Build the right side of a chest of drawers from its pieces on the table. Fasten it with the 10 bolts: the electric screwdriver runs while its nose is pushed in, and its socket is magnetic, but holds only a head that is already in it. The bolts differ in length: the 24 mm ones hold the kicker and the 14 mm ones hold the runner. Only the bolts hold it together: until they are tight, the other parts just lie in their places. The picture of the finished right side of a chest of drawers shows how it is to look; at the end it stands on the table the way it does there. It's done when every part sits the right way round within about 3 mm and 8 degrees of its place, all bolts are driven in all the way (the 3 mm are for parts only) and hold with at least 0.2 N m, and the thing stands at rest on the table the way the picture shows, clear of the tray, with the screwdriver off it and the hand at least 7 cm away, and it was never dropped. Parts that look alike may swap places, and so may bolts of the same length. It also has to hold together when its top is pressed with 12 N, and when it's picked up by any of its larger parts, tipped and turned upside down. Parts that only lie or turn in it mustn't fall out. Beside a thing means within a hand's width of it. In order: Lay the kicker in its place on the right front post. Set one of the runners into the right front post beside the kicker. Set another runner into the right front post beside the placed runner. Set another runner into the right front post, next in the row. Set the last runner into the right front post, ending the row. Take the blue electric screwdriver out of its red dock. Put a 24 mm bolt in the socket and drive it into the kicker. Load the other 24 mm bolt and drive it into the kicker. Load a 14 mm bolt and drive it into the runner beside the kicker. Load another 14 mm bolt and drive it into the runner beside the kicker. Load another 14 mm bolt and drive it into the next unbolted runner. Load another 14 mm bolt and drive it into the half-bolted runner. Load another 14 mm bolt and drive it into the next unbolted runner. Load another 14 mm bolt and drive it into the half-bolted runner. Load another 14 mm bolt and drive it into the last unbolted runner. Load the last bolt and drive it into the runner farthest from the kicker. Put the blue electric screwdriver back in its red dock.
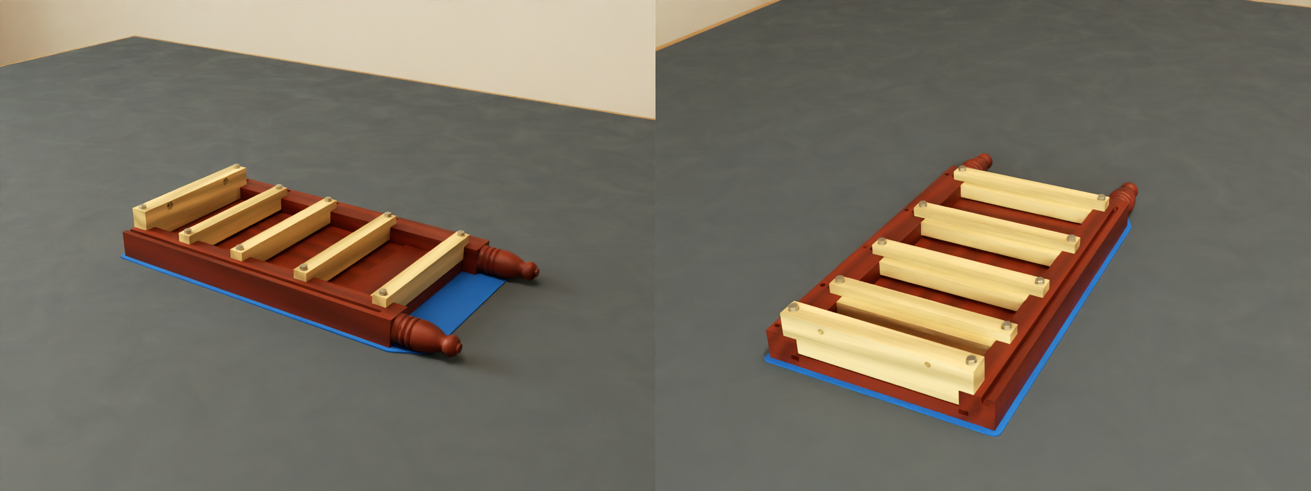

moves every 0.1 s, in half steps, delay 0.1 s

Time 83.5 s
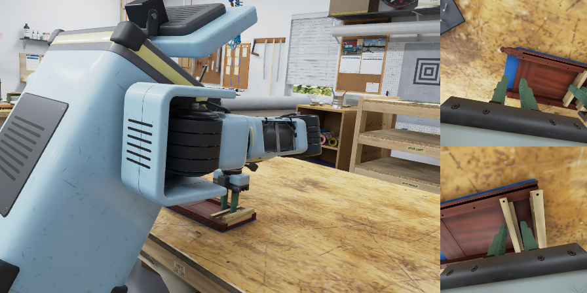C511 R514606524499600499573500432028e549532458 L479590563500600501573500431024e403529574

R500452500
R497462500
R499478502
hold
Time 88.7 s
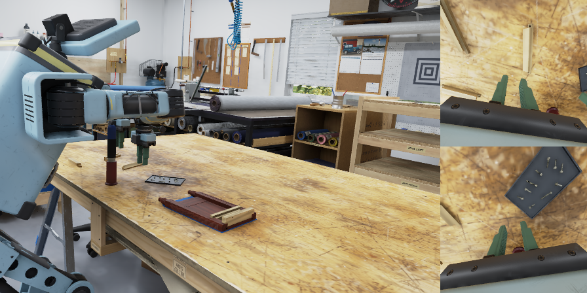C511 R424597623499600499572500431028e458528556 L389590662500600501572500431024e313529673

B500531500
B500530499
B500529499
B500528500
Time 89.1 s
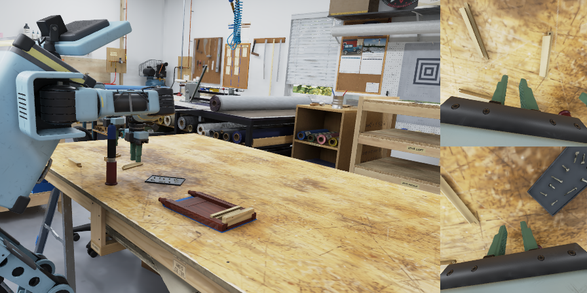C511 R415597633499600499572500431028e449528566 L381590672500600501572500431024e304529683

B500526500
B500524500
B500523500
B500521500
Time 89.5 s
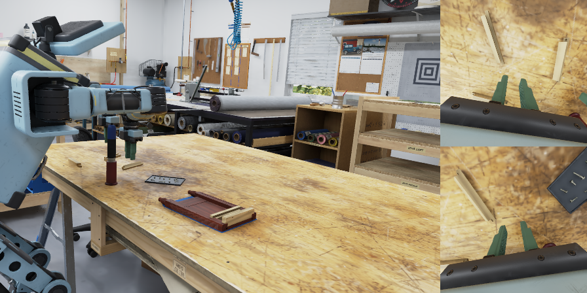C511 R408597641499600499572500431028e442528574 L373590680500600501572500431024e297529692

B500519500
B500517500
B500515500
B500513499
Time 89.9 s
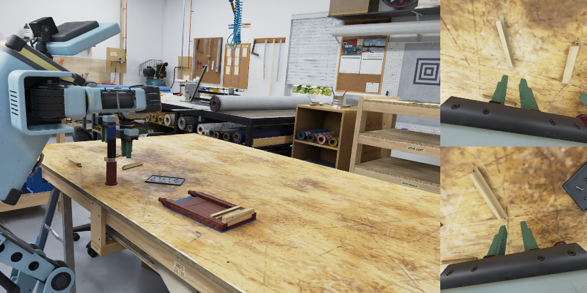C511 R403597647499600499572500431028e437528580 L368590686500600501572500431024e292529697

B500511499
B500510500
B500508500
B500506500
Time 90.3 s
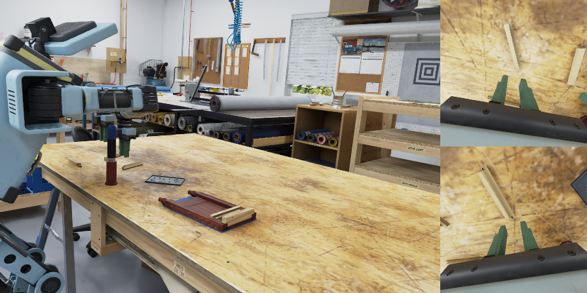C511 R400597650499600499572500431028e434528583 L365590689500600501572500431024e289529701

hold
hold
hold
hold
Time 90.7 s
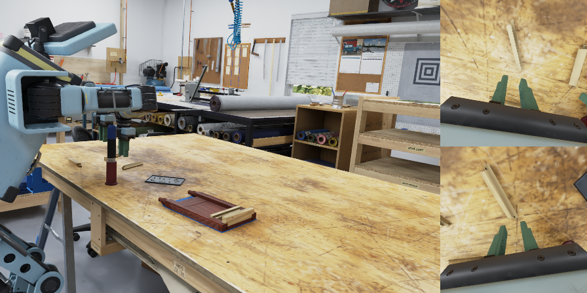C511 R400597651499600499572500431028e434528583 L365590690500600501572500431024e289529701

hold
hold
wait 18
R503500497 L507502498500498500522
R507498492 L521504492502496501500
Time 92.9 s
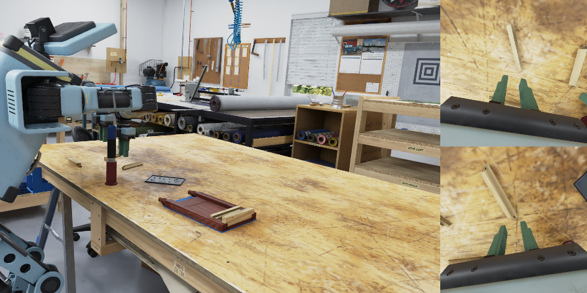C511 R399597651499600499572500431028e434528583 L365590690500600501572500431024e289529701

R513496485 L543506484502492504500
R523494477 L567506479502488504500
R532490470 L585508473502484504500
R537486461 L590510470503482505500
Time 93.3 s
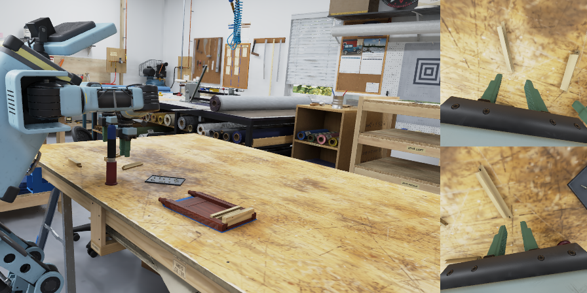C511 R403596647499600499572500431028e438526578 L376591686498600502577503436046e305530700

R541484456 L593512467503482505500e607500472
R542484455 L594514468505482504500
R541486456 L590518470505484504500
R541486456 L579524471503488503500
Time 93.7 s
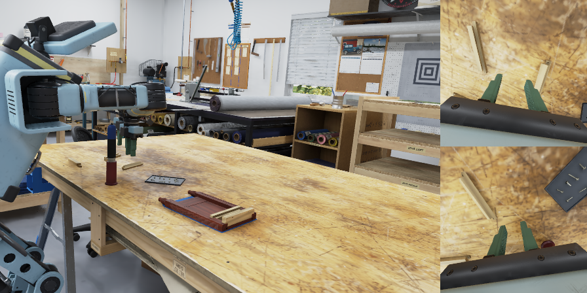C511 R412593637499600499572500431028e446524567 L397594679493600504585508448046e328531692

R538484459 L564528476503492500500
R535488464 L547536483503496500500
R524492473 L532534488
R516496482 L521526492
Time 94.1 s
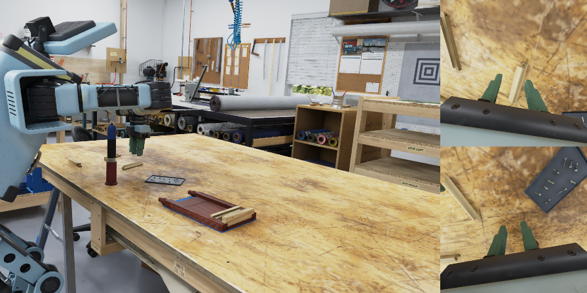C511 R420590628499600499572500431028e451522558 L410601674491599505588510453046e340536684

R509498489 L512516495
hold
hold
hold
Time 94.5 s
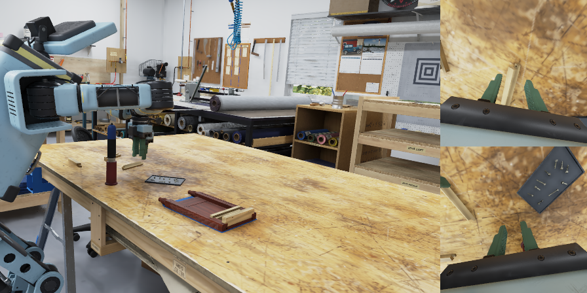C511 R422589626499600499572500431028e451522556 L412603673492600505587510452046e341537683

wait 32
L500502500
L497506500
L496510502
L496512502
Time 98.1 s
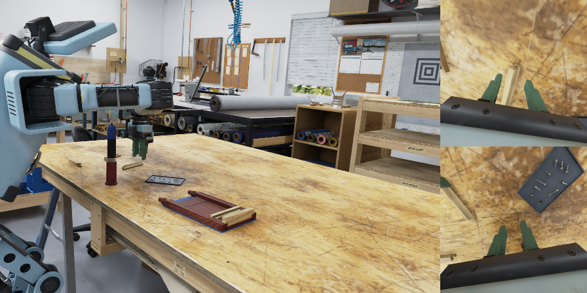C511 R422589626499600499572500431028e451522557 L412604673492600505587510452046e341538683

L496510502e497498503
L496508502500498500500
L496508502
L497510500
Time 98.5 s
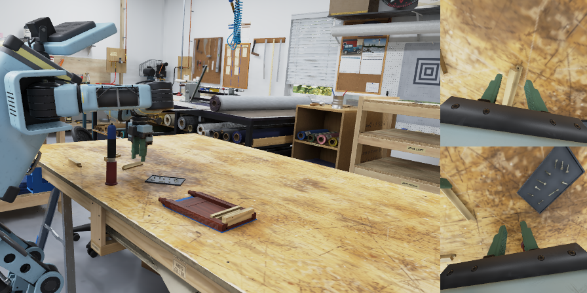C511 R422589626499600499572500431028e451522556 L411606673492600505588510453046e341538684

L499510502
L499510502
L500510500
L500510500
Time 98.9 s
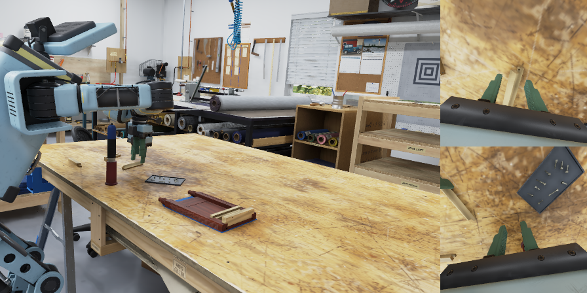C511 R422589626499600499572500431028e451522556 L410609673492600505588510453046e340539684

L501510498
L501510498
L500510500
L500512500
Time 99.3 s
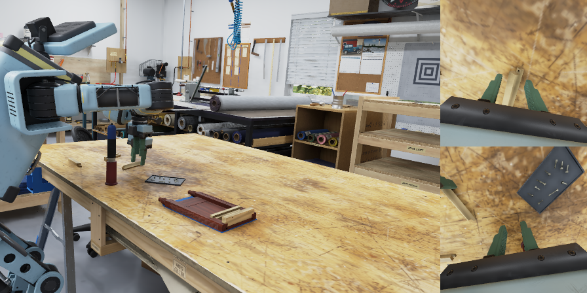C511 R422589626499600499572500431028e451522556 L411611673492600505588510453046e341540683

L500510500
hold
hold
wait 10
L500500500500500500460
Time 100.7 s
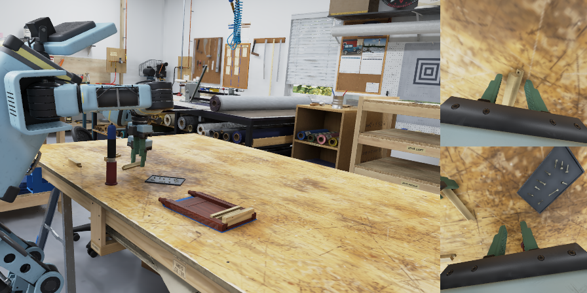C511 R422589626499600499572500431028e451522556 L411612673492600505588510453046e341541683

L500500500500500500460
L500500500500500500463
hold
hold
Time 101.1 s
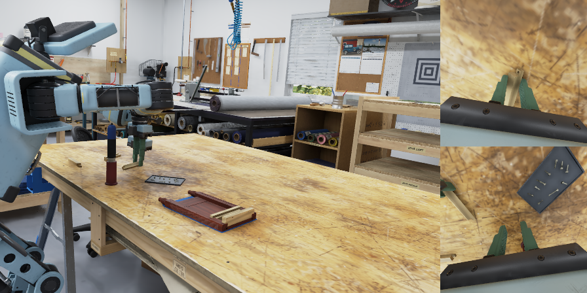C511 R422589626499600499572500431028e451522556 L411612673492600505588510453024e341541683

hold
hold
hold
hold
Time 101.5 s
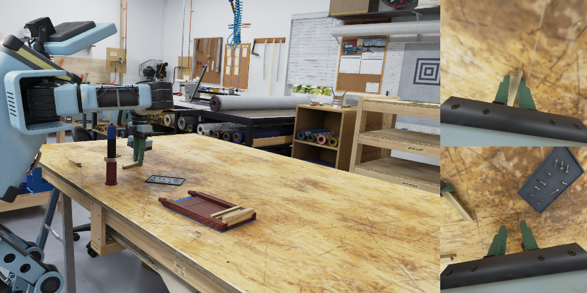C511 R422589626499600499572500431028e451522557 L411612673492600505588510453017e341541683

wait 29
R500498500502500501508 L500498500
R500494500505500504500 L500490500
R500486503509502508500 L500478500
R499474507518502516500 L498462499
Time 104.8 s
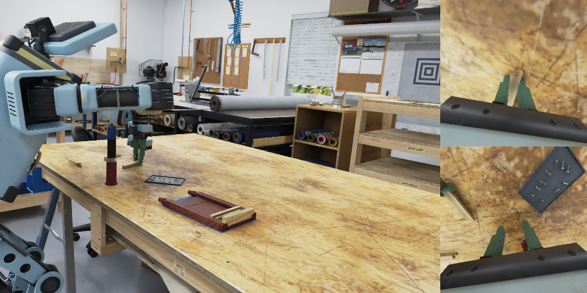C511 R422588627496600503572505430036e452522554 L411610673492600505588510453017e341540683

R498464509524502524500 L500448497497502497500
R496458510529504528500 L502446491491504492500
R497456513530504529500e516512442 L503452481485508487500e474480520
R497454513532504531500 L505458473476514476500
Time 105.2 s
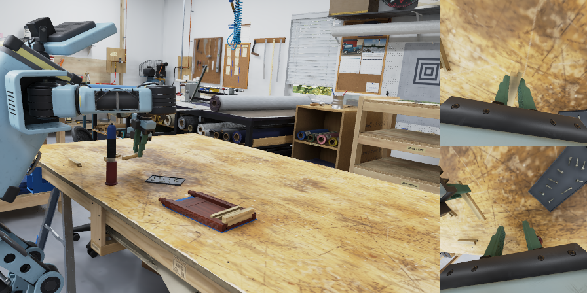C511 R421579629477594524566533433036e456525542 L411599671498600499587502450017e337535687

R497450513532504531500 L506460466470516468500
R498452511530502532500 L506462463468518464500
R495456512529502531500 L506460460468518461500
R492470515524502524500 L504458459468516461500
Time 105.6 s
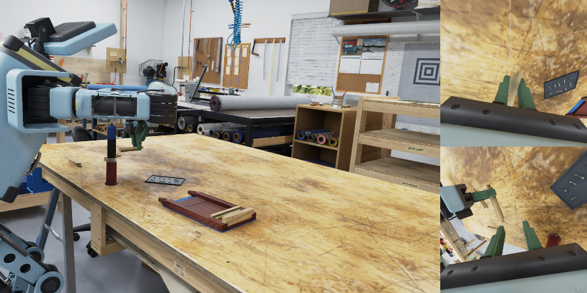C511 R420568632458579545554562443036e458530531 L412590663522594475575467443017e325539693

R487486518517502517500 L504456459471516461500e446524516
R484508521509500511500 L505458461473516461500
R480522523 L507464461476512463500
R479528521 L513478461483508474500
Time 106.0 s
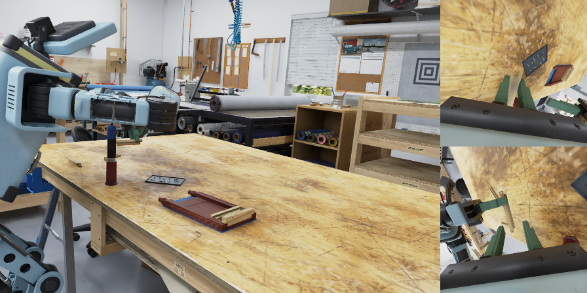C511 R417569636452571552548571448036e457535532 L413581654543577453554436445017e314545696

R480526520 L518484465490506484500
R488520514 L517492475
R494512510 L513498485498500499500
L509500492
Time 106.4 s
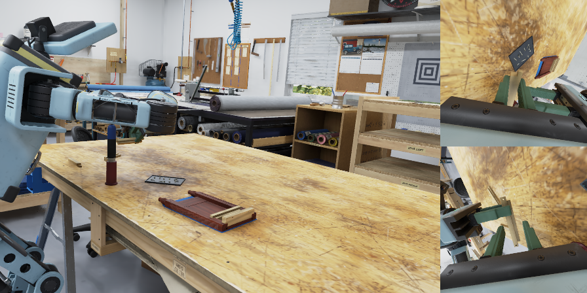C511 R414573640452571552548571448036e457537536 L417579648547571448548430447017e316547695

hold
hold
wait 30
R499502502
R496504502
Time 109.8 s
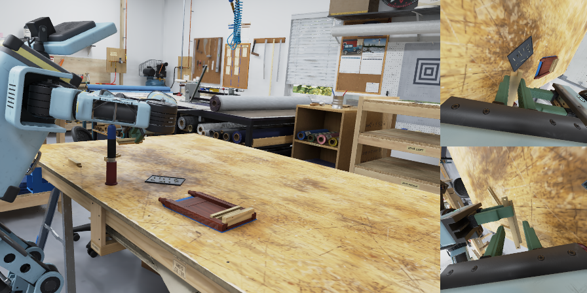C511 R414573640452571552548571448036e457537536 L417579647547571448548430447017e317548695

R493508505500502500500
R489512509503502500500
R485514511
R488516511
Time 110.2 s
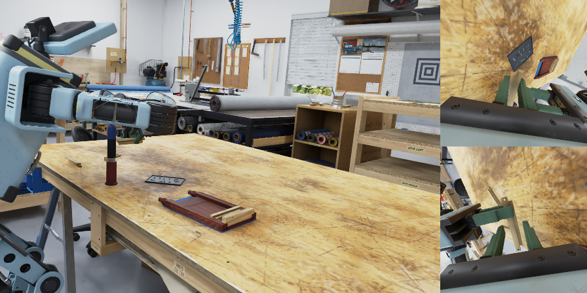C511 R412575641452570553547571448036e456538537 L417579647547571448548430447017e317548695

R489514509
R492512509
R495508506
hold
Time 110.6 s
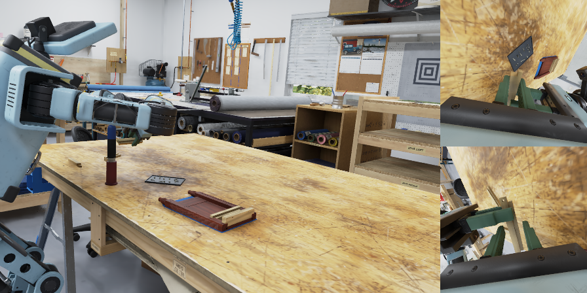C511 R410578643452570553547571448036e456539540 L417579647547571448548430447017e317548695

hold
hold
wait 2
R500500500500500500464
hold
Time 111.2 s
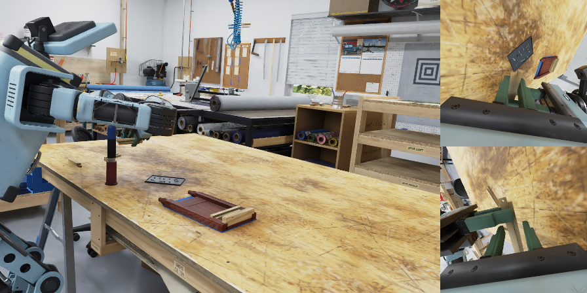C511 R410579643452570553547571448030e456539540 L417579647547571448548430447017e317548695

hold
hold
hold
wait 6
L500500500500500500516
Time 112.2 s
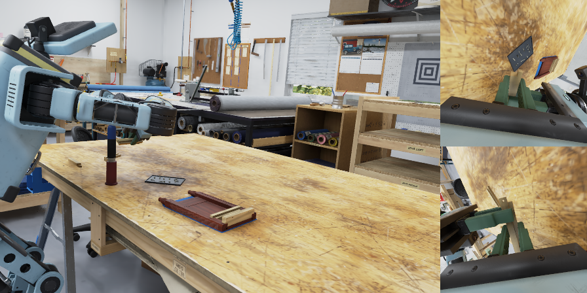C511 R410579643452570553547571448018e456539540 L417579647547571448548430447017e317548695

hold
hold
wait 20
L499500502
L496496505
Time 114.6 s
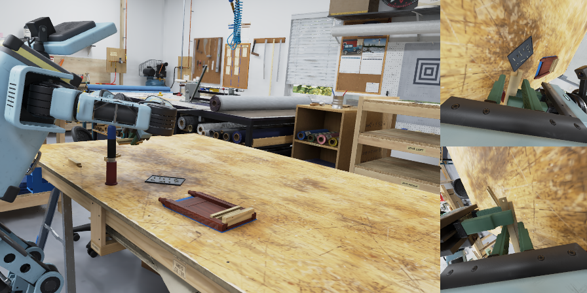C511 R410579643452570553547571448018e456539540 L417579648547572448548430447033e316548695

L493490508
L488482511
L483476517e482482511
Re502494501 L477472520
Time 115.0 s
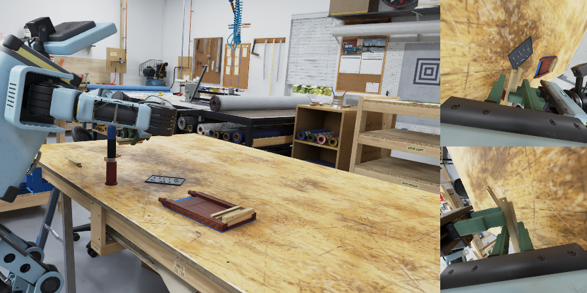C511 R410579643452570553547571448018e456540540 L415576650547571448548430447033e314545696

R503500497 L473472522499496504512
R513500488497500497500 L464480519498490511500
R525506471494498498500 L456496517498484517500
R542508452492498493500 L449510516499478526500
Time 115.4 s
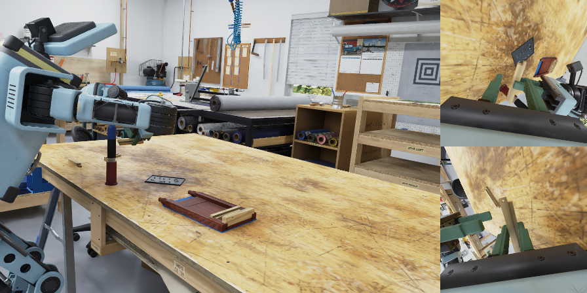C511 R413579640453572551549570447018e457538537 L407572655546574451557434452045e307542698

R555512434489498491500 L440520517498472533500
R565512426486498488500 L434522514498466533500
R567512423485498490500 L433524513498464533500e459478507
R567512423485498490500 L434524514501464533500
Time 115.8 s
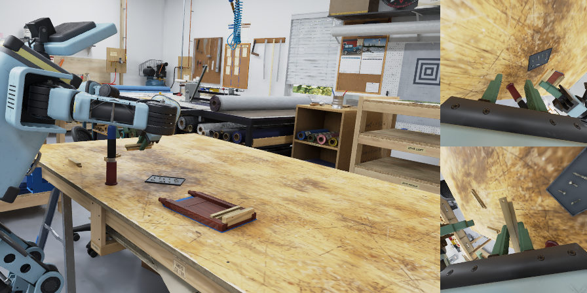C511 R426582624458580544554561442018e458536524 L393576658537584461581450470045e298538700

R567514423486498488500 L434526514502464531500
R570514423486498488500e497484446 L433528513502462531500
R570514423485496490500 L433528513503460530500
R570512423485496490500 L433526513505460528500
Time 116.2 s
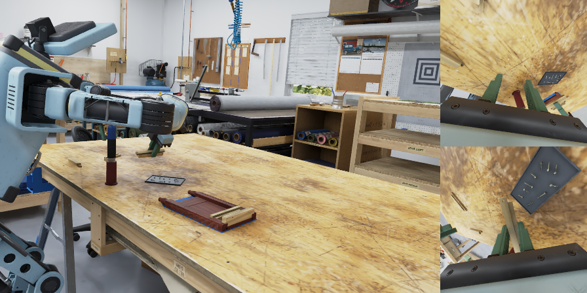C511 R441585607464587534560550437018e457533511 L378582661527592473596471496045e290535701

R569512422485498490500 L433526513505460528500
R572510422486498488500 L433526513506460527500
R572510422486498488500 L431526514509458524500
R569512422486498488500e491488462 L430526513510458522500
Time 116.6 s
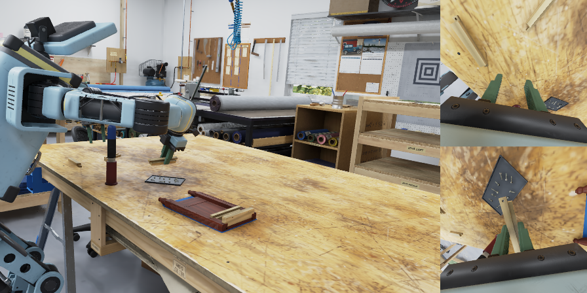C511 R457587589471593525565538434018e455532501 L363588665516598484596489526045e282534701

R566514425485498490500 L433524513510458522500e469494496
R565514424485498490500 L434522511511458521500
R565512424486498488500 L438522512511462518500
R566512422486498488500 L441526509509468514500
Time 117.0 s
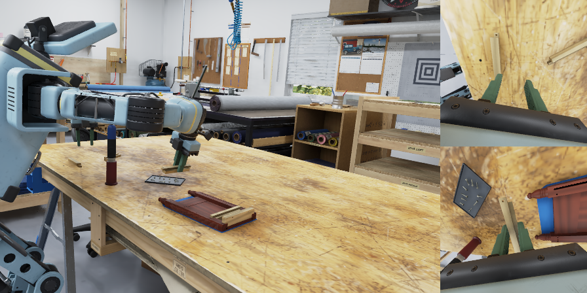C511 R471590572479597514568525432018e452530494 L348593668504600496584499554045e275534700

R566510422485498490500 L451526507508476509500
R567512423485498490500 L461530505505486507500
R569512422486498488500 L469532505
R569510422486498488500 L475528504502498501500
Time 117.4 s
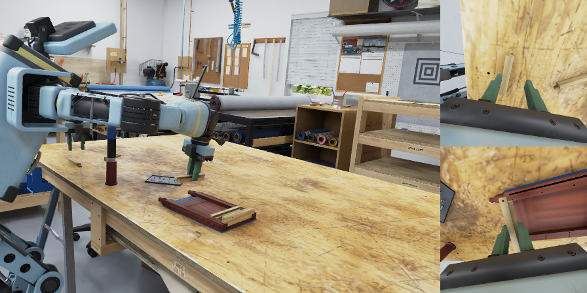C511 R486593555486599504571512431018e450531489 L339600669500600500577500564045e268536698

R567510421486498488500 L479522503
R561516428488498489500 L486516501
R553522440490498494500 L493510502
R541532453 L497504500
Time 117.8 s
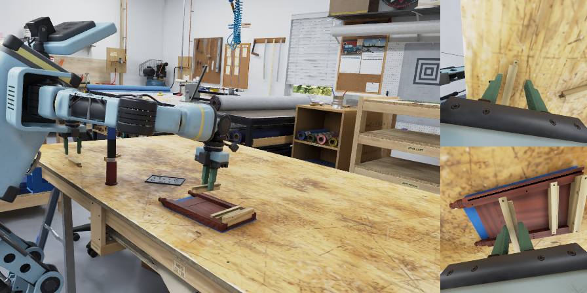C511 R499596539493600495573502431018e449531487 L336603670500600501576500565045e265536697

R529536467
R520530477
R513518488
hold
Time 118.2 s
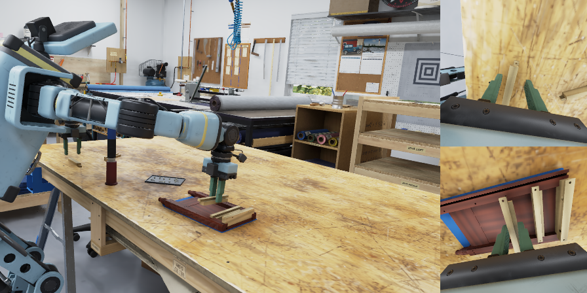C511 R504602533493600494573501431018e450533488 L336603670500600501576500564045e265536697

hold
R500500500
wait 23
R500502500
R497506500498500499500
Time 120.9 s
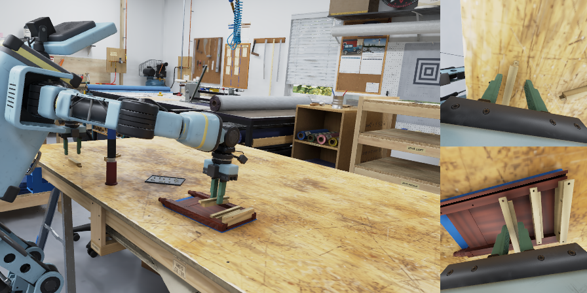C511 R504603533493600494573501431018e450533488 L336603670500600501576500564045e265536697

R497510500e502494501
R500512500
R502510501
R500510500
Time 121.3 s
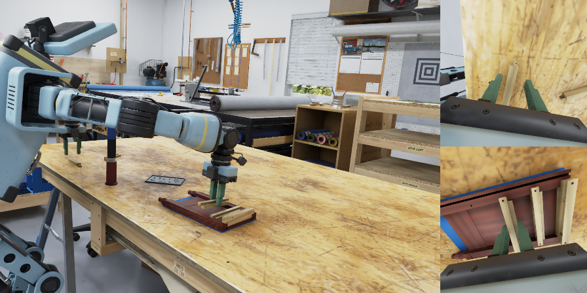C511 R504605533494600493573500431018e450533488 L336603670500600501576500564045e265537697

R500506500
R502502501
R502502504
hold
